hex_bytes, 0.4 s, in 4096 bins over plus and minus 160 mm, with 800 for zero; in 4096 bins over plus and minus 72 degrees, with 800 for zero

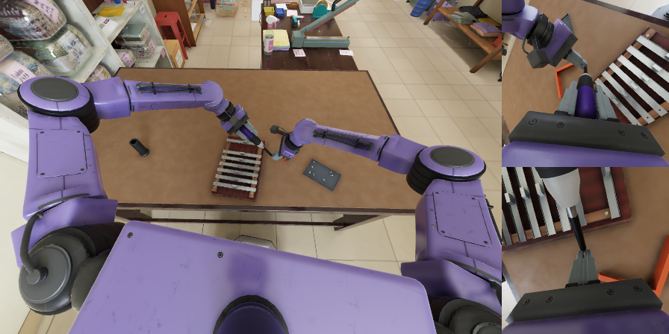R 112 644 405, -37 92 9, 24 0 97, 2. L 1 532 432, 62 77 -13, -75 54 -38, 31. Base. Camera 702, 0 88 48, 100 0 0

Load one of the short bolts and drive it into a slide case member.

8007D17FA800800800FF5800800800800800800C70800800800
